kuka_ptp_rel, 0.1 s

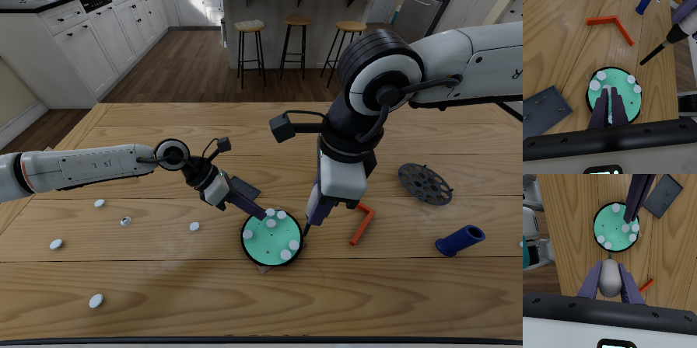R joints 112 35 -102 123 -75 81 5, 344 -106 198, 0 1 -100, 99 -17 0, 33. L joints 75 41 -96 102 -70 45 -14, 405 4 73, -11 -68 -73, -84 -33 44, 7. Torso joints 337. Base. Head 0 50. Camera 147 0 541, 64 0 -77, 0 -100 0

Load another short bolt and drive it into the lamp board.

R: PTP_REL {A1 0.67, A2 4.09, A3 0.01, A4 0.01, A5 0.37, A6 1.65, A7 -3.83}
R: GRIP(0.0)
L: PTP_REL {A1 3.64, A2 -1.28, A3 -2.30, A4 -0.68, A5 0.22, A6 1.01, A7 10.33}
L: GRIP(11.0)
SET_torso({t1 -6.0})
